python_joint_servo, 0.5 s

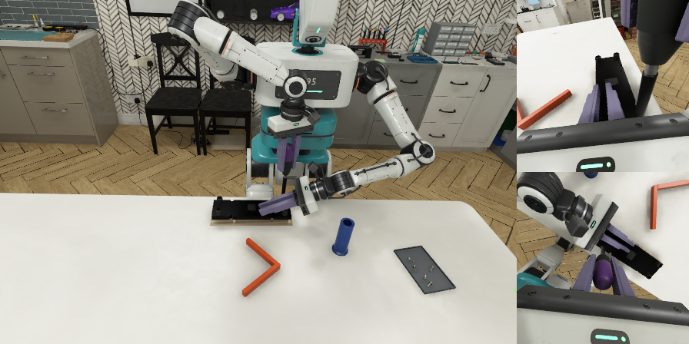R joints 133 22 -118 123 -59 64 58, 321 -70 187, 0 0 -100, 42 -91 0, 31. L joints 47 29 -79 103 90 -28 137, 371 -138 52, 1 -91 -42, -100 -1 -1, 14. Torso joints 314. Base. Camera 1098 -203 718, -81 5 -58, 3 100 4
right.servo_j([2.315, 0.379, -2.063, 2.140, -1.024, 1.110, 1.017])
right.gripper.move(0.031)
left.servo_j([0.823, 0.511, -1.384, 1.792, 1.566, -0.488, 2.391])
left.gripper.move(0.014)
torso.move(0.314)
base.move(0.000, 0.000, 0.000)

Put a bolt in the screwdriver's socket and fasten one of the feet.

right.servo_j([2.309, 0.373, -2.067, 2.138, -1.031, 1.103, 1.021])
right.gripper.move(0.021)
left.servo_j([0.824, 0.511, -1.388, 1.790, 1.561, -0.490, 2.394])
